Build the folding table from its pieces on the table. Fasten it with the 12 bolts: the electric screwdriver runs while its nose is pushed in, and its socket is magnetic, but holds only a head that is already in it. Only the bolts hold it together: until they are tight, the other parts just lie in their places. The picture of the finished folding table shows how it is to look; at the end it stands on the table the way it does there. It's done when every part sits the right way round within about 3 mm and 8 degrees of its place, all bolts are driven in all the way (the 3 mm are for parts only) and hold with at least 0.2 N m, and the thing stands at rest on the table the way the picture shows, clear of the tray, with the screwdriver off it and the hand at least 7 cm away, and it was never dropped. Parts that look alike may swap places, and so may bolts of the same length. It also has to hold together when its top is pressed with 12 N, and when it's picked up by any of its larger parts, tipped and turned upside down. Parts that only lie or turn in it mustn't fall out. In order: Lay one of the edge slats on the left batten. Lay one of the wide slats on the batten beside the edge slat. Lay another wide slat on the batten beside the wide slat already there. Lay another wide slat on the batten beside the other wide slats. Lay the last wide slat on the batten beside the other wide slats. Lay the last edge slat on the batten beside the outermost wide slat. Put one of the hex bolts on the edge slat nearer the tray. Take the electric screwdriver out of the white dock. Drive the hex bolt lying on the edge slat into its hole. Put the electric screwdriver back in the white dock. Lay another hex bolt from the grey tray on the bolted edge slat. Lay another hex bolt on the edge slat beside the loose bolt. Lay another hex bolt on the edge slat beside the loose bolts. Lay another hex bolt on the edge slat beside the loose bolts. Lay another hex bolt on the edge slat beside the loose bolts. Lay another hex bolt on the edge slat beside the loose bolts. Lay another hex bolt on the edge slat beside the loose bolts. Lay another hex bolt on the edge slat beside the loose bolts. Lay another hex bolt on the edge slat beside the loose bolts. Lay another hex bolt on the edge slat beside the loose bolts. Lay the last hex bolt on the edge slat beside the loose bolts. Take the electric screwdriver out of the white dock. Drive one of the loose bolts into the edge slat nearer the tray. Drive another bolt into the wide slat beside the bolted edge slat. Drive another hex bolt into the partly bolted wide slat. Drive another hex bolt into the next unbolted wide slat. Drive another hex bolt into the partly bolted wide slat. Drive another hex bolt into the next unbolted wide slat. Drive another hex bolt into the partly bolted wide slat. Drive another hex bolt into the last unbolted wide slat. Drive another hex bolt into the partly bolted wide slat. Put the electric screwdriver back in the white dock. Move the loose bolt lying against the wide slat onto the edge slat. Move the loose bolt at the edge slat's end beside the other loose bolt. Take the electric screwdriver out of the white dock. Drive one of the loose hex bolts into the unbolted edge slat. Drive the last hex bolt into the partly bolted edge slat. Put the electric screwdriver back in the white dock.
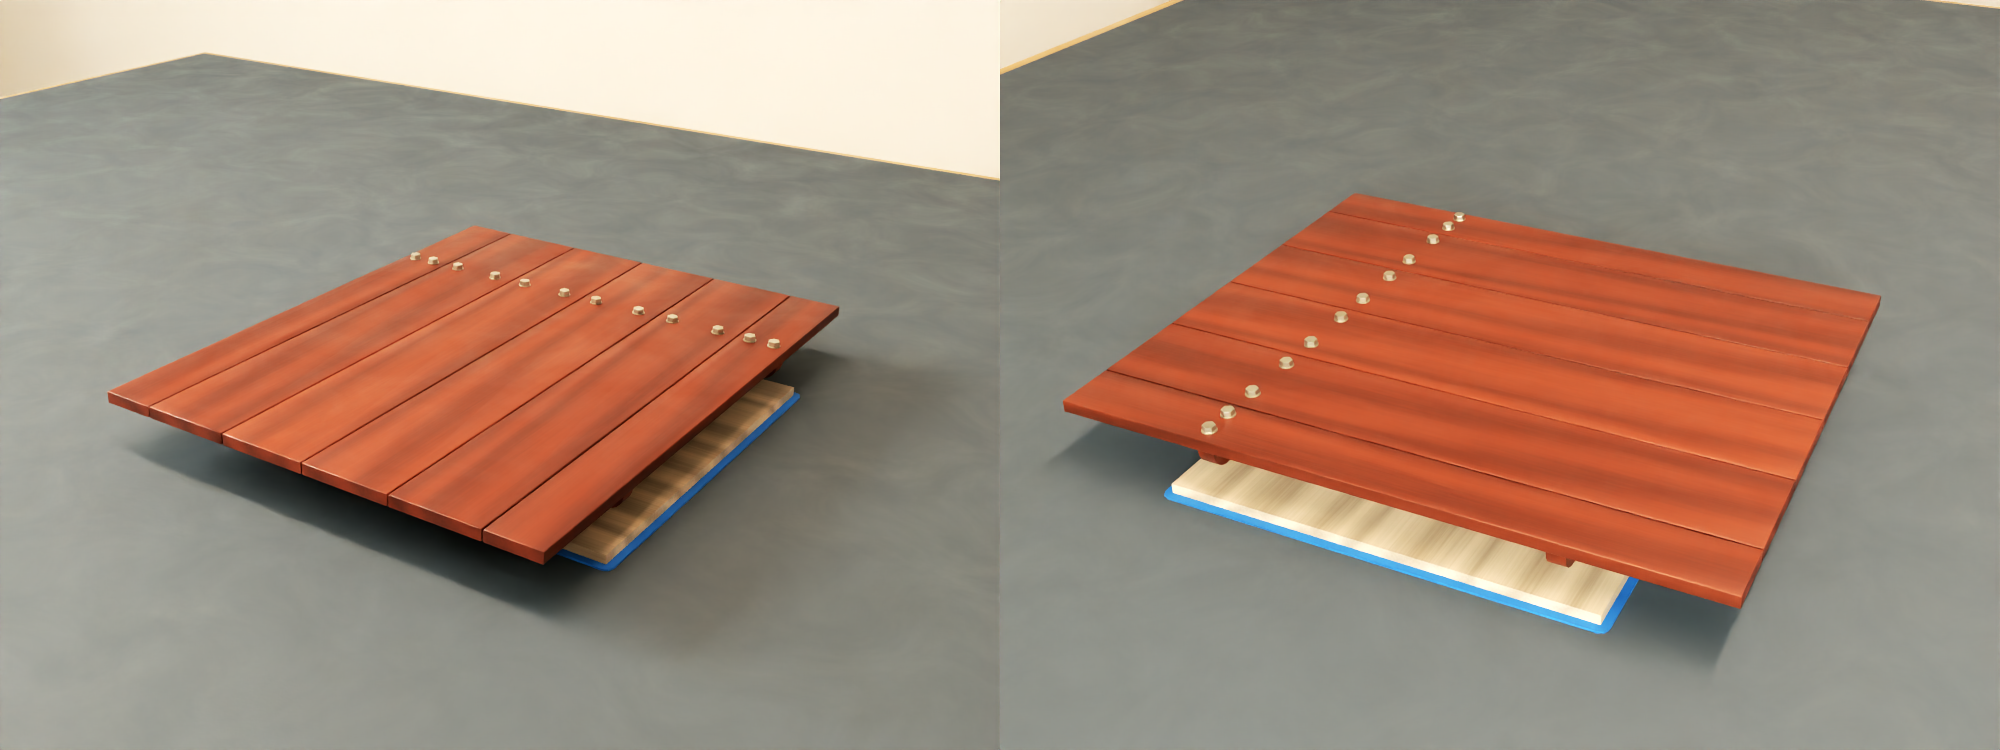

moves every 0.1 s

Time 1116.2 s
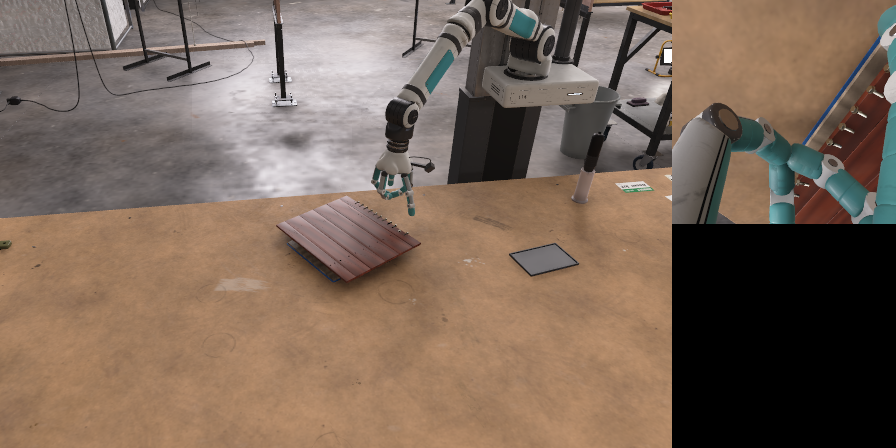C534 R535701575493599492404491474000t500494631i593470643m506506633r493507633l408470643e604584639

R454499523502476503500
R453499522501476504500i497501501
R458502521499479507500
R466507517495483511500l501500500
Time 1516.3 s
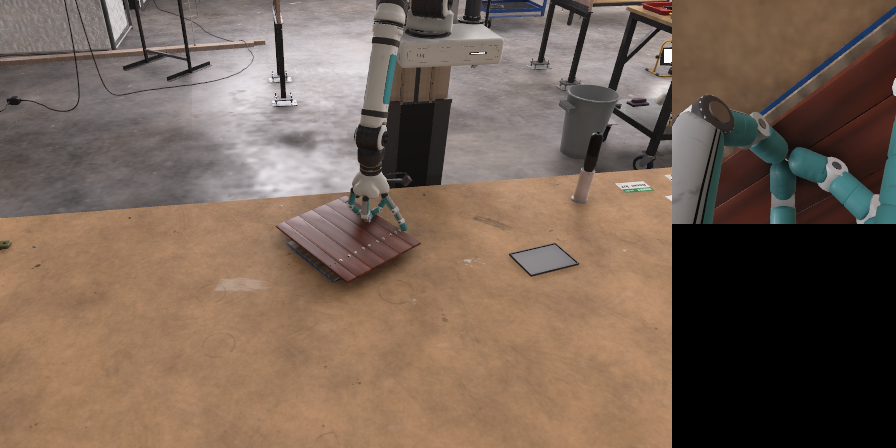C534 R523710563503600501418503443006t500490629i605466635m507509630r493509630l394466635e539557605

Ri494502505l506502505
Ri496501503l506502504
Ri500501500l503500502
Ri502500498
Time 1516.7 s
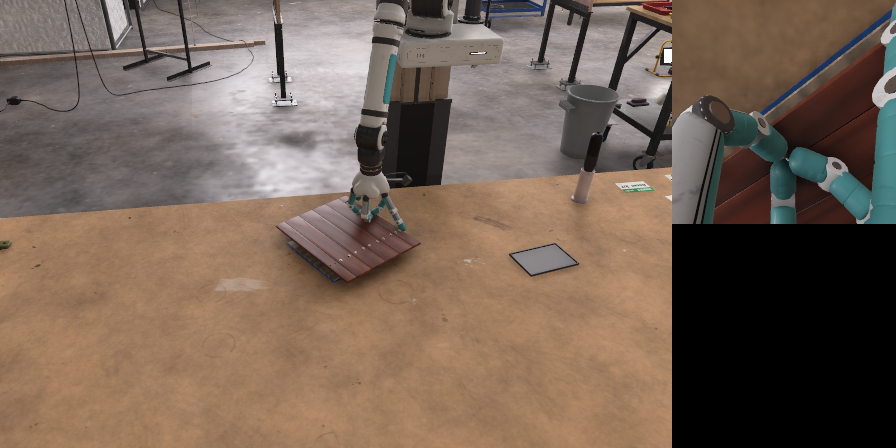C534 R523710563503600501418503442006t500489630i601467639m507509630r493509631l400467639e539556605

Rl501500500
Rl500500499
Rl500501500
Rl499500500
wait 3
Ri503500498m499500500l499500499
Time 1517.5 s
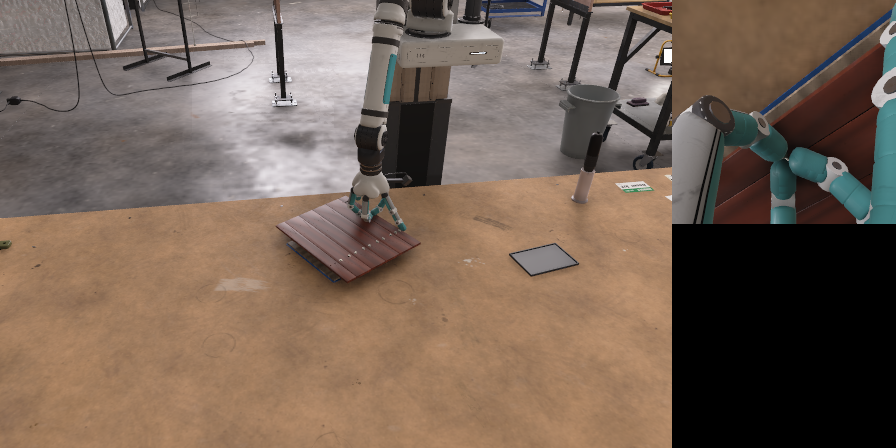C534 R523710563503600501418503442006t500489630i601466639m507509630r493509631l400468640e539556605

Rt500499501i510498492m500501501r500501501l495498496
R501499500t500497502i507498495m501503502r499502502l490497492
Rt500495502i509498492m502503502r498503502l489496491
Ri506498494m502503502l492497493
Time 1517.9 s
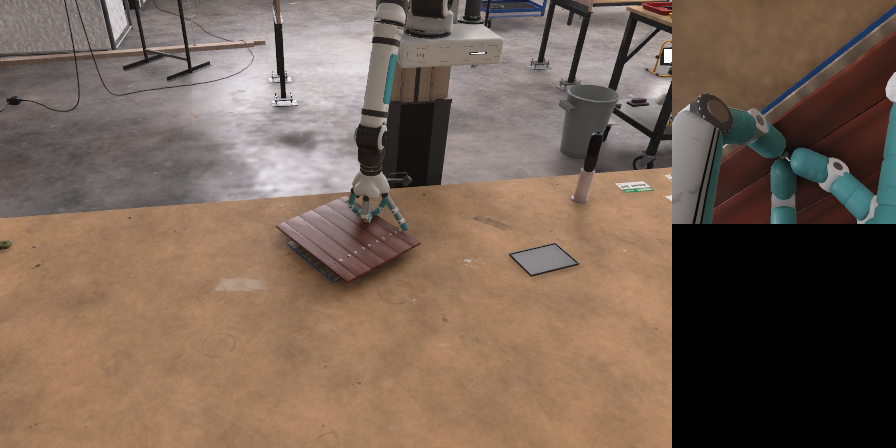C534 R523710563503600501418503442010t500486632i608465634m508511632r492510632l392465633e539556605

R500499501m502503501r498503501
Rt500503500m499499501r501499501
Rt500505500m497497500r503497500l499500499
Rm497496500
